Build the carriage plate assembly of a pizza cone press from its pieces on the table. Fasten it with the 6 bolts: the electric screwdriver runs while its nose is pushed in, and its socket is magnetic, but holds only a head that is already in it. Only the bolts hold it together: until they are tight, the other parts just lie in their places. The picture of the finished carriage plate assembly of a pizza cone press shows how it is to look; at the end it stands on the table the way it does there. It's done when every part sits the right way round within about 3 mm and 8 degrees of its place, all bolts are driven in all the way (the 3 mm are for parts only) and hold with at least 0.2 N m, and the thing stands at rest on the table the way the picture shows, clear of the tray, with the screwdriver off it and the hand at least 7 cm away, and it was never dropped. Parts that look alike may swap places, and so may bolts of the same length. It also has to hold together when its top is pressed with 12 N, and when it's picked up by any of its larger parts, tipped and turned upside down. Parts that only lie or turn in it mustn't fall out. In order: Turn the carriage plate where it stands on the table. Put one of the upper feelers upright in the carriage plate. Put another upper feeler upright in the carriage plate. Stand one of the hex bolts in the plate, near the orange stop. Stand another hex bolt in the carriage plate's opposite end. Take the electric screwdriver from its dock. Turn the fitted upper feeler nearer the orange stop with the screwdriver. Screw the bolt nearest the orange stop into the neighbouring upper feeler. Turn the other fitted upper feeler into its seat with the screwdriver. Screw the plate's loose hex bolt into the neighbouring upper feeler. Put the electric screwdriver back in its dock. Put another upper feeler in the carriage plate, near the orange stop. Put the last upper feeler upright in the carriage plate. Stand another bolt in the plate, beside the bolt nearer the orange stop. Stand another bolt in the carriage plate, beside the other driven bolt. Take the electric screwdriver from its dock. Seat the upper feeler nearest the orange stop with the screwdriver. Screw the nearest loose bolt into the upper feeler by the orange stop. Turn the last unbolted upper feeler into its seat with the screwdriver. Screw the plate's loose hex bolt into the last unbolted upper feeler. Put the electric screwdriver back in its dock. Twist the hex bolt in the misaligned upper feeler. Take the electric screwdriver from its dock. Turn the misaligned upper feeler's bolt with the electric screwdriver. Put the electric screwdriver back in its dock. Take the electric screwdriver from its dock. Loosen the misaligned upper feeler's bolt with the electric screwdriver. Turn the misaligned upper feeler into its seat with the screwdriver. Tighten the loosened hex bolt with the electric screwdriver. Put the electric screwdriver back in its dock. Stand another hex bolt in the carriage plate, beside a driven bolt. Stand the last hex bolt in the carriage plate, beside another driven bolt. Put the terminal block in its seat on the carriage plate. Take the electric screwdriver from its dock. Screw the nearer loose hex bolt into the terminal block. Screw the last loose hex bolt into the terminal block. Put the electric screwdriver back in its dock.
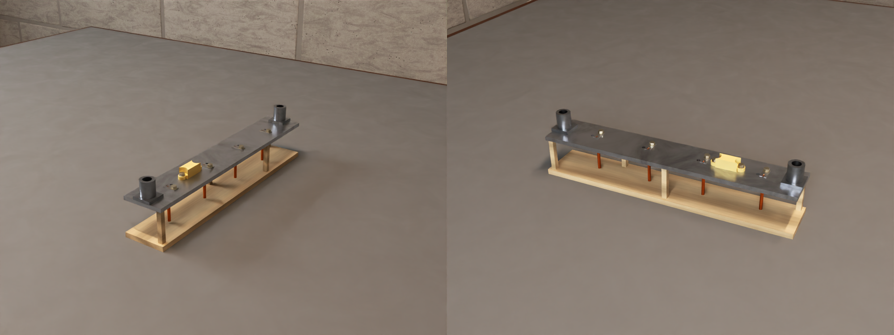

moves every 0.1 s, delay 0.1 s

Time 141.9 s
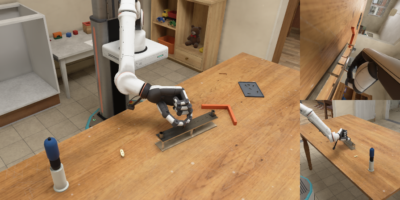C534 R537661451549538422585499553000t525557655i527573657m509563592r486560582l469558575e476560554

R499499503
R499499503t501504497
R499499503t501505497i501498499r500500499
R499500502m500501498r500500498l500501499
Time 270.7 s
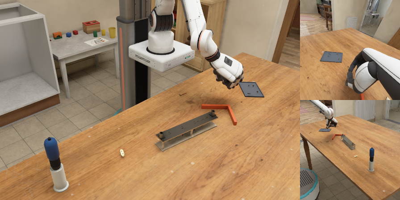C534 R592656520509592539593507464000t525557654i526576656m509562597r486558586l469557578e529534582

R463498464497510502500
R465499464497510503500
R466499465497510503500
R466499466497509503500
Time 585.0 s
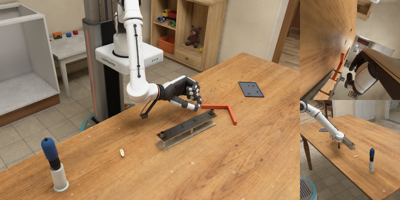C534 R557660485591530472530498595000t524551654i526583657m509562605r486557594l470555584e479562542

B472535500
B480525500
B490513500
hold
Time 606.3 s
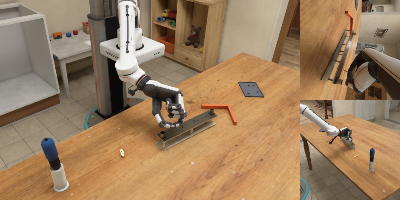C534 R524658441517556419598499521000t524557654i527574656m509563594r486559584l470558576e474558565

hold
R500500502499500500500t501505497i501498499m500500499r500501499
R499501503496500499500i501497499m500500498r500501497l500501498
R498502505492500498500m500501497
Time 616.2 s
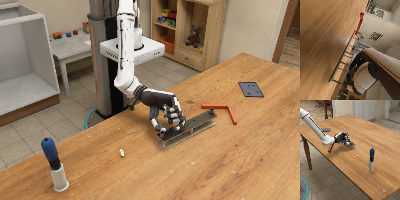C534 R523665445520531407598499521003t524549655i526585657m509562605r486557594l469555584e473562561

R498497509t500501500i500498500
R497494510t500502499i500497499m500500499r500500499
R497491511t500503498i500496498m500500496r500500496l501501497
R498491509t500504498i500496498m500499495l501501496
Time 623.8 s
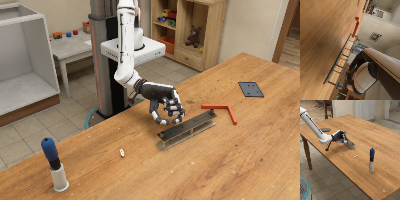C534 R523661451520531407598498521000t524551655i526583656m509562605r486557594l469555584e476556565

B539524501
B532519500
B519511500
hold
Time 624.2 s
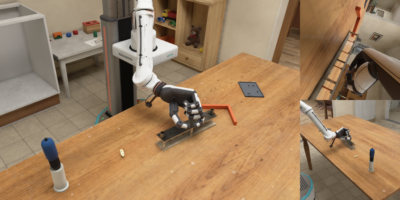C534 R544661445520531407598499521000t524551655i526583656m509562605r486557594l469555584e494556560

hold
hold
hold
hold
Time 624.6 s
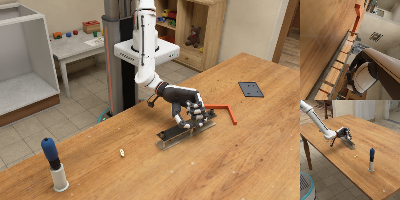C534 R545661445520531407598499521000t524551655i526583656m509562605r486557594l469555584e496556559

hold
hold
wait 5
R500496501
R500492501
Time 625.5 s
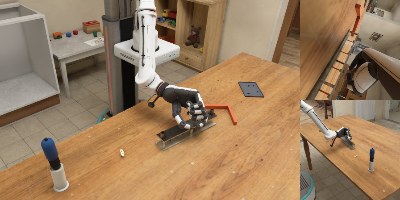C534 R546661445520531407598499521000t524551655i526583656m509562605r486557594l469555584e496556559

R503490506502501499500
R508490513507502498500
R512490517511504497500
R513492517514506496500
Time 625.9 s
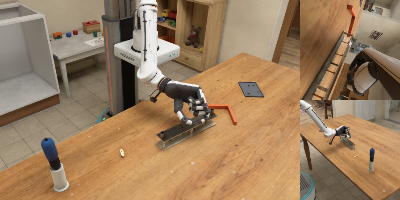C534 R548657448519537409598495518000t524551655i526583656m509562605r486557594l469555584e497553562

R513495516515508495500
R513494516515509495500
R512494516515509495500
R512494516515509495500
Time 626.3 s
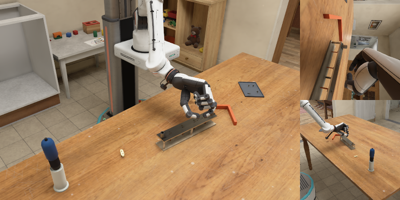C534 R553656455512556418599485504000t524551655i526583656m509562605r486557594l469555584e501546570

R512495515514509495500
R512496516514509495500
R512497516514510495500
R512496515514511495500
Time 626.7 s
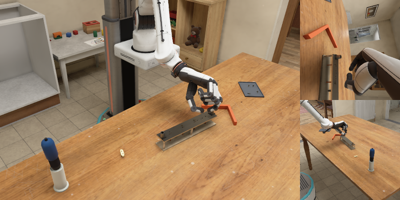C534 R558655462506572431597478485000t524551655i526583656m509562605r486557594l469555584e504541577

R512497516514511495500
R512497516513511495500
R512497516512511495500
R512497516512512495500
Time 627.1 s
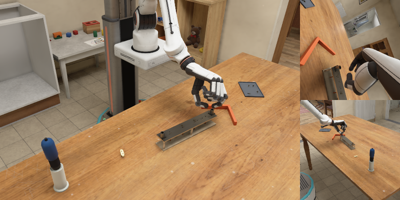C534 R563655469501585447590476464000t524551655i526583656m509562605r486557594l469555584e507537582

R512498518512512495500
R513498519512513495500
R517497523511513498500
R522496528510512502500
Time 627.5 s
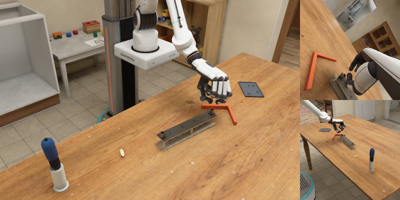C534 R568656476499592462581478445000t524551655i526583656m509562605r486557594l469555584e509535588

R526497533509510505500
R529499535507509507500
R528499536507509507500
R526499535507511506500
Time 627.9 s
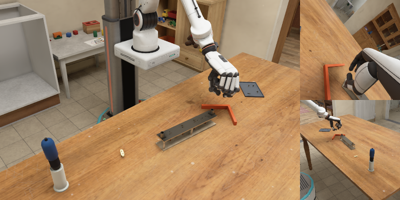C534 R579655492487596477570492429000t524551655i526583656m509562605r486557594l469555584e514532596

R522499530507513503500
R519500524507514500500
R515500520507516497500
R511500518506516496500
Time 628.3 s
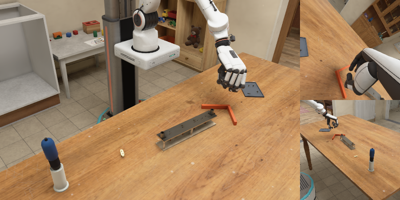C534 R588655504481598491553502415000t524551655i526583656m509562605r486557594l469555584e519532600

R511500518505517496500
R513499518504517496500
R513498518503517497500
R512499519503517497500
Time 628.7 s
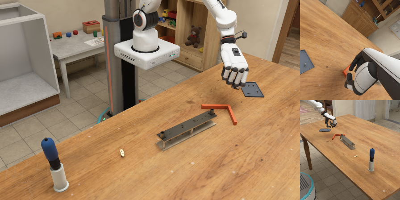C534 R594655513487599502529506404000t524551655i526583656m509562605r486557594l469555584e523532602

R512500519502517497500
R512499518501517497500
R512499519501517496500
R512500519501517496500
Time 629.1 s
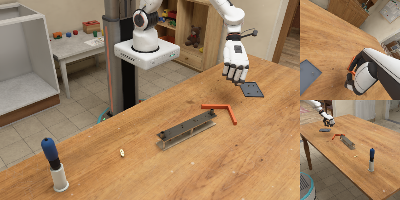C534 R599655522494600507502507400000t524551655i526583656m509562605r486557594l469555584e527533604

R512500518501517497500
R513500517500517497500
R513501518499517497500
R512501519499517497500
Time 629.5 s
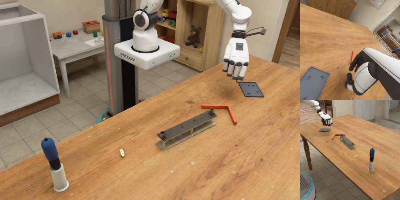C534 R605656530502600507476507403000t524551655i526583656m509562605r486557594l469555584e531535606

R512501519498517497500
R512502518497517497500
R512503517497517497500
R511503518497517497500
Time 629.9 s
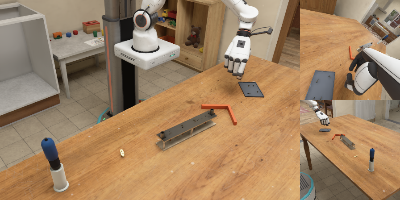C534 R611657538508600501451505413000t524551655i526583656m509562605r486557594l469555584e538538608

R511503518496517496500
R510503517495517496500
R510505515495516497500
R511507515495516497500
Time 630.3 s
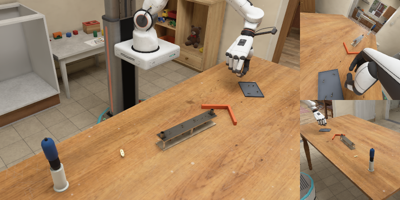C534 R616658546513599491430502429000t524551655i526583656m509562605r486557594l469555584e545542610

R511508516495516497500
R510507516494516497500
R509507515494516497500
R509509514493516496500
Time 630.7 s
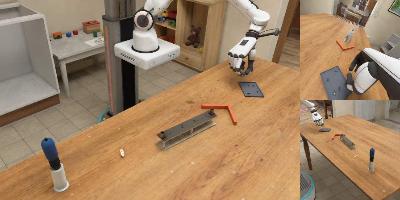C534 R621662552513597478414500449000t524551655i526583656m509562605r486557594l469555584e554549612

R509511512493516496500
R509511512493516496500
R509510510493515496500
R509510510493515496500
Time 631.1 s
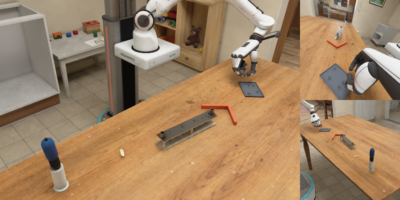C534 R625666558511593464404500472000t524551655i526583656m509562605r486557594l469555584e563557614

R508511510492515496500
R508511510492515495500
R508511510494511496500
R508511509496506497500
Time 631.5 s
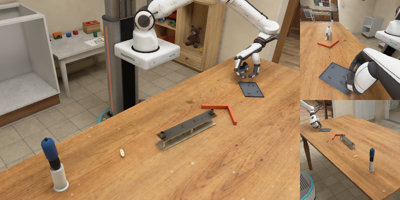C534 R630671562506587451400504495000t524551655i526583656m509562605r486557594l469555584e570568615

R505510507
R502507504
hold
R499500500
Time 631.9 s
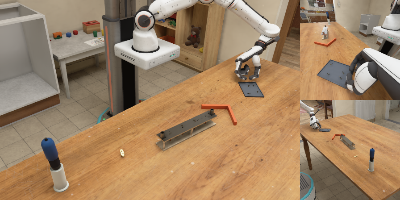C534 R632676565506585448400506498000t524551655i526583656m509562605r486557594l469555584e574574616

hold
hold
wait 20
R499499499500501500500
R499500496
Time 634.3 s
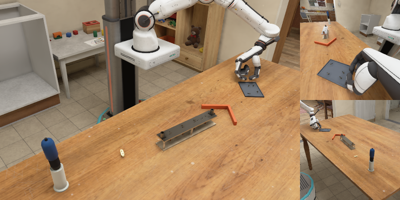C534 R632676565506585448400506498000t524551655i526583656m509562605r486557594l469555584e573574616

R499501491500503500500
R499502487500504500500i500499500
R500502487500504500500
R500503490500504500500
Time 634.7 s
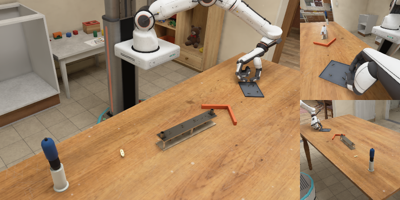C534 R632677560503586448400506503000t524551655i526583657m509562605r486557594l469555584e574577614

R500504494
R499504496
R498504498
R498503499
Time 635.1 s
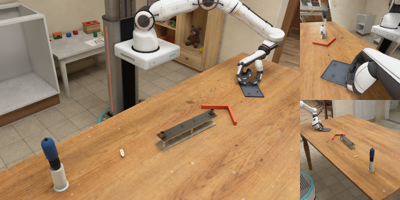C534 R632678558502586448400505506000t524551655i526583657m509562605r486557594l469555584e576581612

R499502500
R499501500
hold
hold
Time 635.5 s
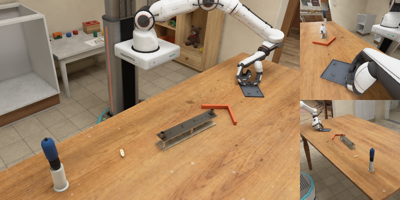C534 R632680558502586448400505505000t524551655i526583657m509562605r486557594l469555584e576582612

hold
hold
hold
R499499500
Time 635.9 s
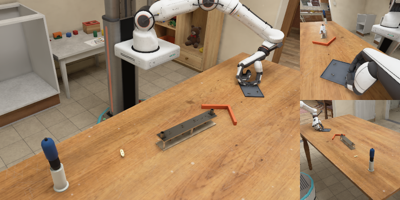C534 R632680558502586448400505505000t524551655i526583657m509562605r486557594l469555584e576582612

R500500499
R500500498499501499500
R499500499
R499500500
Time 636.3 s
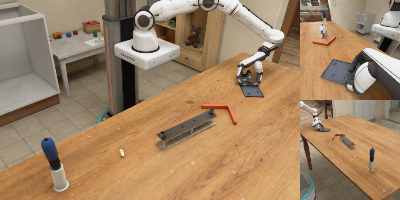C534 R632680557502585448400506506000t524551655i526582657m509562605r486557594l469555584e576582611

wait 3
Rt500501500i499499500
Rt500503500i500497500
Rt500505500i500495500
hold
R499497501t500504500i501495500
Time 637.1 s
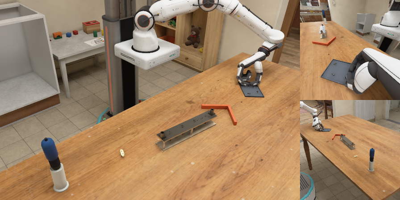C534 R632680557502585448400506506000t525555655i526579656m509562605r486557594l469555584e576582611

Rt500504500i501495500
R499500499
Rt500501498i500499498m500500499r500500499l501500499
Ri500499498m500500496r500501496l501501497
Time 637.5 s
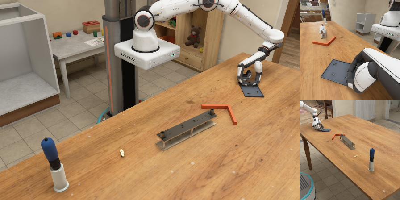C534 R633680557502585447400506506000t524556656i527577658m509562605r486557594l469555584e576582612

Rm500499495r500500496l501501496
Rm500500495r500500496l500500496
R499498500m500500496r500501496l500500497
R499497500m500500497
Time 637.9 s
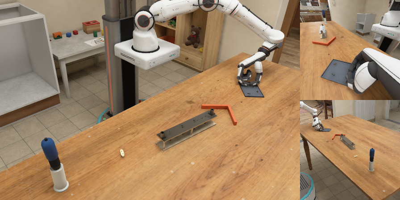C534 R633680557502585447400506506000t524556654i527577656m509562600r486557589l470556580e576582611

R499495500m500500498
R499493500l500501499
R499492500
R499493500
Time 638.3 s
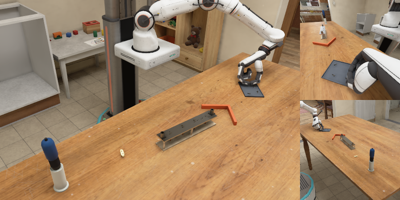C534 R633679557502585447400506506000t524556654i527577656m509562597r486558587l470557579e576581611

R499495500
Rl501500500
hold
hold
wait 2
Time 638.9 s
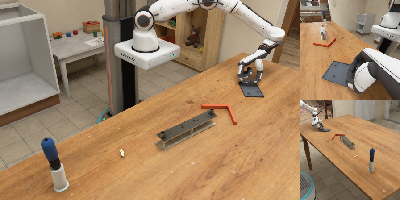C534 R633677557502585447400506506000t524556654i527577656m509562597r486558586l470557578e576581612

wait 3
R498494500
R498487500t501501500
R499477500
R499470501
R498466500
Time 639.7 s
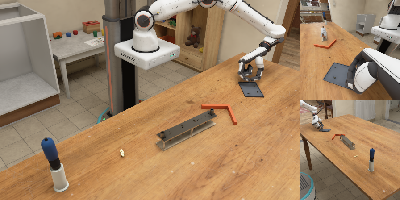C534 R632672557502585447400506506000t525556654i527577656m509562597r486558586l470557578e574577612

R497468500
R498475500
R498484500
R498493500
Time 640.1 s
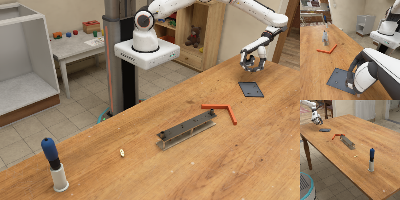C534 R632660557503585448400507506000t525556654i527577656m509562597r486558586l470557578e571571612

hold
R499500500500500500500
hold
hold
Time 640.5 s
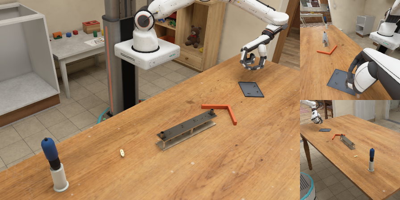C534 R632657557502585448400506506000t525556654i527577656m509562597r486558586l470557578e571570612

B500498500
B501492500
B502485500
B503478500
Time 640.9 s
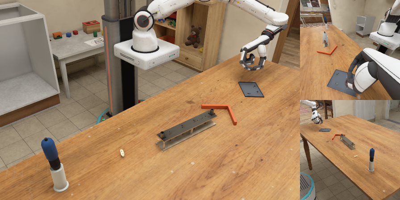C534 R631657556502585448400506506000t525556654i527577656m509562597r486558586l470557578e570570611

B503471499
B504464499
B505458499
B505453499
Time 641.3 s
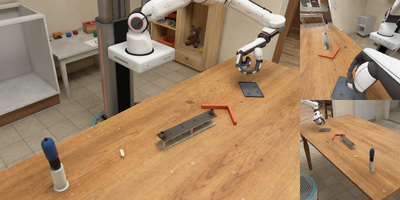C534 R622657545502585448400506506000t525556654i527577656m509562597r486558586l470557578e562570602

B506448499
B507444499
B507440499
B507435499
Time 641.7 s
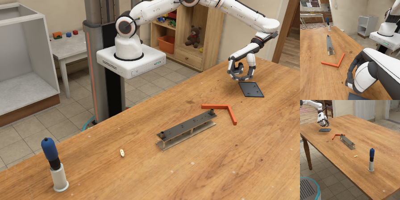C534 R606657526502585448400506507000t525556654i527577656m509562597r486558586l470557578e547570584

B507432499
B508432498
B508430498
B508430499
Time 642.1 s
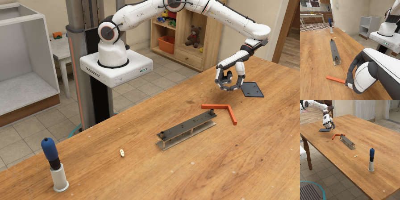C534 R586657502502585448400506507000t525556654i527577656m509562597r486558586l470557578e528570561

B508430499
B508431499
B508432499
B507434499
